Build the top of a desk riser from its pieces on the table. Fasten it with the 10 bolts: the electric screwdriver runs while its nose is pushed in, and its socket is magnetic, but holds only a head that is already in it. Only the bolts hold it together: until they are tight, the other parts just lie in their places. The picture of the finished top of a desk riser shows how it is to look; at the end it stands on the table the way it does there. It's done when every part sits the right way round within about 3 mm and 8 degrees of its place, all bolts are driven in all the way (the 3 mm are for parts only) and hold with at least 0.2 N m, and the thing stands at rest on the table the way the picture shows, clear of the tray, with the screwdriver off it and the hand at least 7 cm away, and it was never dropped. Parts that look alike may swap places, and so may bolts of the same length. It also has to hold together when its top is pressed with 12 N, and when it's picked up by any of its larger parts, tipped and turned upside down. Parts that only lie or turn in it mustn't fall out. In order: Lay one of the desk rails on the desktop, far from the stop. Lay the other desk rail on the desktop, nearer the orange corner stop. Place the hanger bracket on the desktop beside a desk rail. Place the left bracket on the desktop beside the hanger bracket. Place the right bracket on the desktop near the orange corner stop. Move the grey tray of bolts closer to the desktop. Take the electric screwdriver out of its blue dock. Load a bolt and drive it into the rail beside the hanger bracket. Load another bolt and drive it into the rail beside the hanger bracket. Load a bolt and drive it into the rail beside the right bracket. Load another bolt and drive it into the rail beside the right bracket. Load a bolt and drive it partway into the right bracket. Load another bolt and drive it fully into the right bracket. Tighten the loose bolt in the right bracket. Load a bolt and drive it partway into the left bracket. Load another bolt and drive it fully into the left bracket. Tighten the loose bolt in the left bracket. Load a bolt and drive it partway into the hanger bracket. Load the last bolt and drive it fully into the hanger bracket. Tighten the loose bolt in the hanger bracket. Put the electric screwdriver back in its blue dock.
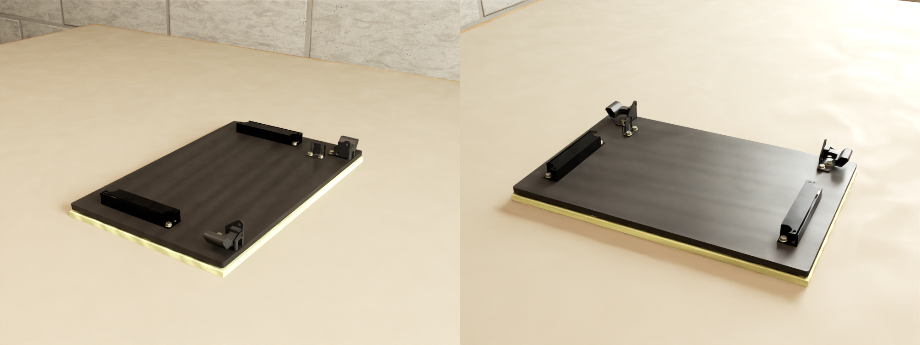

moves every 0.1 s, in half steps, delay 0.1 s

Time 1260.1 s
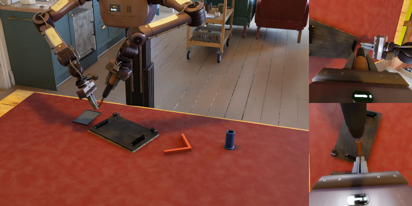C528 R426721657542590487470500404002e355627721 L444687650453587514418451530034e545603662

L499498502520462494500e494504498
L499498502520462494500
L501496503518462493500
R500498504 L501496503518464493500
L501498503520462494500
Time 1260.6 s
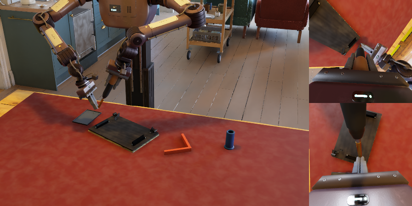C528 R426721657542590487470500404001e355628721 L444688650454588514411455489034e545605662

L499498502518466495500
L499498502510478498500
L499498502503494499500
L499498502495508502500
L499498502492512503500
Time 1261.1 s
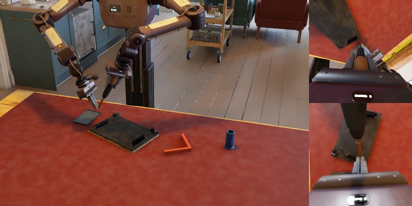C528 R426721657542590487470500405002e355628721 L445688650454588515415462463034e545607663

L501498503495508502500
hold
hold
hold
hold
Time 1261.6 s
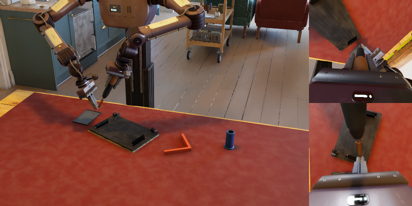C528 R426721657542590487470500405000e355628721 L445688650454588515414460470034e545607663

hold
hold
hold
hold
hold
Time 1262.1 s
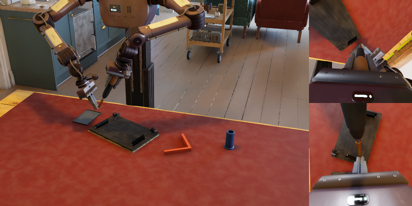C528 R426721657542590487470500405000e355628721 L445688650454588515414460470034e545607663

hold
hold
hold
hold
hold
